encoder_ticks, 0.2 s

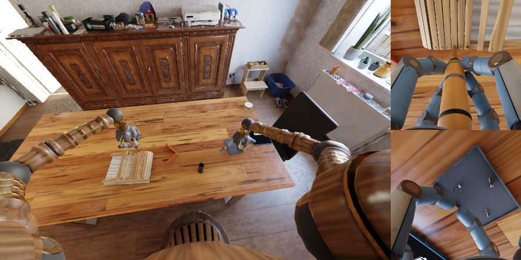R joints 64 62 -113 81 63 -66 20, 628 -432 34, 0 -1 -100, 99 16 -1, 9, tips 0 -14 163, 146 0 158, 0 14 163, -145 0 159. L joints 57 68 -102 92 67 -79 -11, 678 337 179, 0 -1 -100, -64 77 -1, 22, tips 0 24 178, 23 -10 177, -6 -18 177, -18 7 176. Torso joints 514. Base. Camera 113 -11 992, 61 -9 -79, -14 -99 0
2777,2754,761,2970,2761,1300,2276,9,0,-14,163,146,0,158,0,14,163,-145,0,159,2701,2819,886,3099,2809,1147,1922,22,0,24,178,23,-10,177,-6,-18,177,-18,7,176,514,0,0,2048

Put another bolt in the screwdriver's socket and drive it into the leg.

2777,2754,761,2970,2761,1301,2276,9,0,-14,163,146,0,157,0,15,163,-146,0,158,2701,2821,887,3101,2809,1146,1923,23,0,25,178,24,-10,177,-6,-19,177,-19,7,176,514,0,0,2048
